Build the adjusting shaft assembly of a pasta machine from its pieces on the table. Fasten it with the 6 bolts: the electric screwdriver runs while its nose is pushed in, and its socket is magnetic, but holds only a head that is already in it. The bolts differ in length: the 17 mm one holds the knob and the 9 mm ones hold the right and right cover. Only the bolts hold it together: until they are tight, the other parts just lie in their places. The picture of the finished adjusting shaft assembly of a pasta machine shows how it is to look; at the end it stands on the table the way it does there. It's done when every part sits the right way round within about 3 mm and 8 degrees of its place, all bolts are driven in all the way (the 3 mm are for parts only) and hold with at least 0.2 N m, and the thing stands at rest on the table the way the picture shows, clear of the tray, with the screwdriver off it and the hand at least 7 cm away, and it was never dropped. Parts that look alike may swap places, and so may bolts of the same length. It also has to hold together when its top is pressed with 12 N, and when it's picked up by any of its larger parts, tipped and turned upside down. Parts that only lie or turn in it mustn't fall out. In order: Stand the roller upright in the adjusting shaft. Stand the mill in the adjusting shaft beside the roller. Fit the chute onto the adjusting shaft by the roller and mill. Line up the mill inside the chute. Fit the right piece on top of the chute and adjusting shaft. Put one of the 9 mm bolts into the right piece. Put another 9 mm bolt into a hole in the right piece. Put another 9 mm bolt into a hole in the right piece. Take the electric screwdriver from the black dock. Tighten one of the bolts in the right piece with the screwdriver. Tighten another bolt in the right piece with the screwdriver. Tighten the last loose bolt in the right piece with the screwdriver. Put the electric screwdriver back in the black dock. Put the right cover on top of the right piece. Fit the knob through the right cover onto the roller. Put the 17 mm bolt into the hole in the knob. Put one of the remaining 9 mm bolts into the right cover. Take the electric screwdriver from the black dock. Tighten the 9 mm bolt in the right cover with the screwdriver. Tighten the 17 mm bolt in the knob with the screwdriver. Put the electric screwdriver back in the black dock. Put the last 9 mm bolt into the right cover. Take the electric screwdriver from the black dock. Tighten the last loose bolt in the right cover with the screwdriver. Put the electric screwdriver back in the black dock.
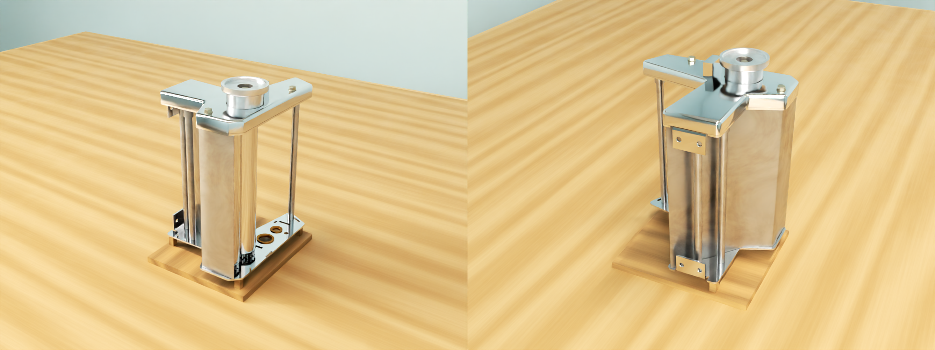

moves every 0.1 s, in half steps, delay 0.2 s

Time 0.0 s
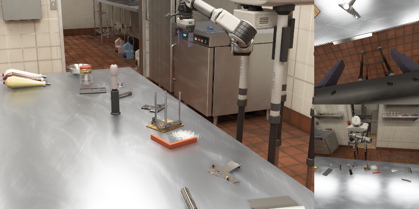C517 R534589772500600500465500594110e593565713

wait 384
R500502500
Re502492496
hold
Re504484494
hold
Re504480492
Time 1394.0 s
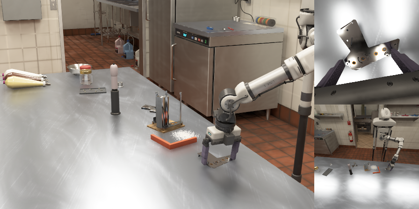C517 R552661590490599512590504543110e637558581

R500500500500500500460
R500500500500500500460
R500500500500500500460
hold
R500500500500500500460
R500500500500500500490
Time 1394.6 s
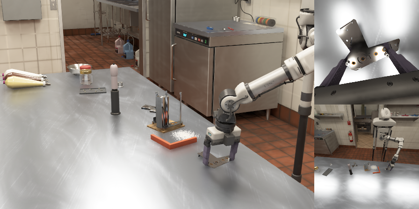C517 R552661590490599512590504543099e637558581

R500500500500500500490
R500500500500500500490
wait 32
R500496500
R500480502
R500458504
R496432510e512464502
R493414516500500498500
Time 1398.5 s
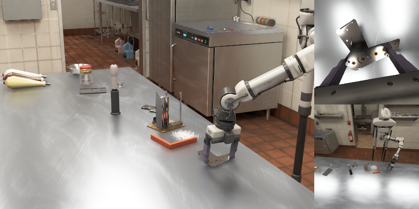C517 R552658591490599512590504543099e637557581

R489404522498500498500
R487398526498500498500
R487396528
R487396530498502498500
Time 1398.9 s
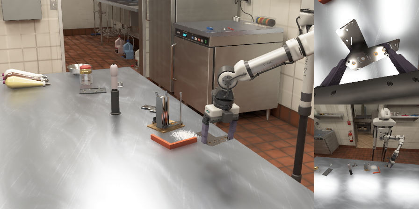C517 R550639594491599511590504543099e639547582

R485400535498502496500e496464512
R479406543498500496500e492486506
R472422555498500498500e478504503
R464438567498500498500
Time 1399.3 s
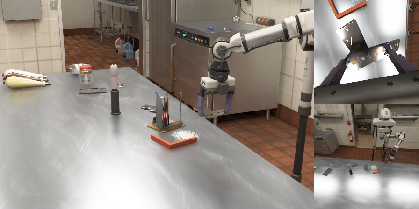C517 R547617601493599509591503542099e638535585

R457462579498500498500e441488520
R453482590496502498500
R451496592496502498500
R449500592498500498500
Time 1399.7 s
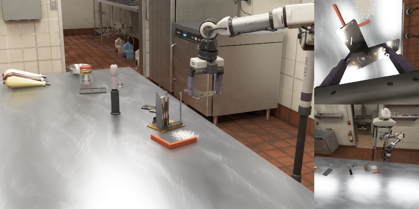C517 R539606617495600507591502542099e630534588

R449500592498500498500
R451498594496500498500
R451498596496500498500
R451498598498502498500
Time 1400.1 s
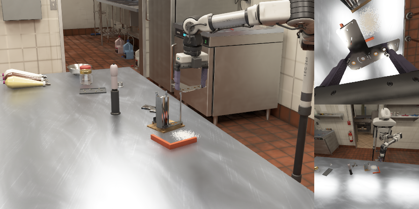C517 R528606637497600504591501542099e613532595

R453500596498502498500
R453500594
R453504596498500500500e432518566
R453510594498500498500
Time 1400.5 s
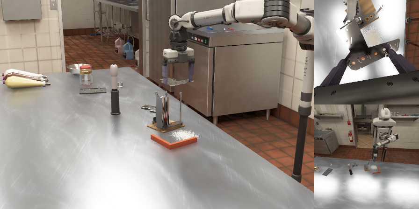C517 R518606658499600502591500541099e597532608

R455522584
R460530567498500500500
R475536541
R489534518
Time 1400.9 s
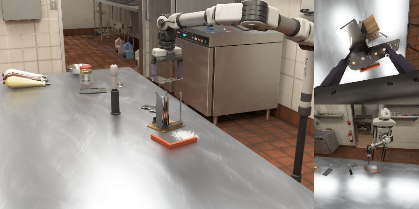C517 R508609676500600501591499541099e582537623

R498522506
R500506502
hold
hold
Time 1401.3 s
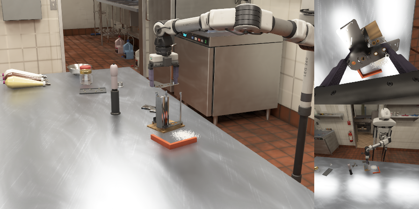C517 R506615681500600500591500541099e578541628

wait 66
R502500498
R508502492
R512502486500498500500
R515504481
R515504481500498498500
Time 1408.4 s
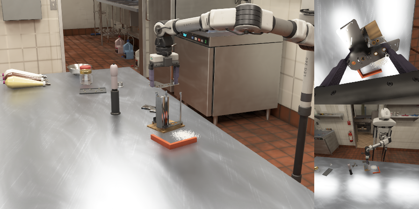C517 R506615680500600500591500541099e578541627

R513506484500498498500
R512506488
R506504492
hold
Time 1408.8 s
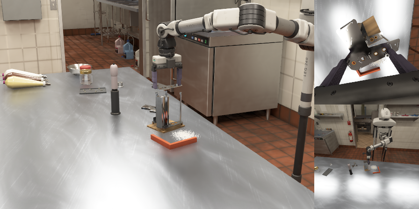C517 R509616676501600500591499542099e581540624

R500500500
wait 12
R500500500
R500502500
R500506500
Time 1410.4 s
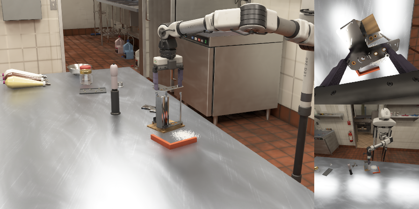C517 R510617675501600500590499543099e581540623

R500506500
R500506502
R500504502
R500504500
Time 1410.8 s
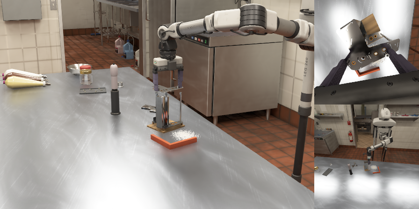C517 R510618675501600500590499543099e581541623

R500504500502500498500
R500504500
R500504500504500496500
R500504500504500496500
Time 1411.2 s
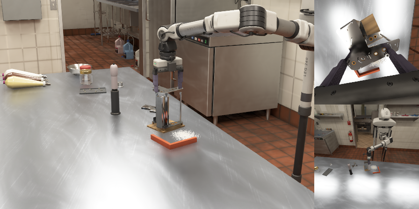C517 R510619675502600501590498543099e581541623

R500502498504500496500
R500502500504500496500
hold
hold
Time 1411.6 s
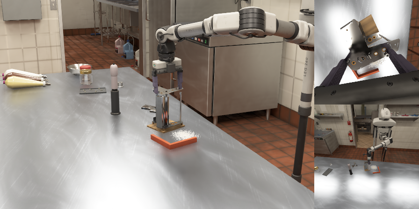C517 R510620675505600504590494542099e580543623

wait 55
R500500498
hold
hold
R500500500
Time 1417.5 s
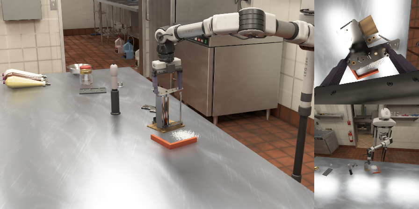C517 R510620675505600504590493542099e580544623

R500502502
hold
hold
R502500500
R502502500
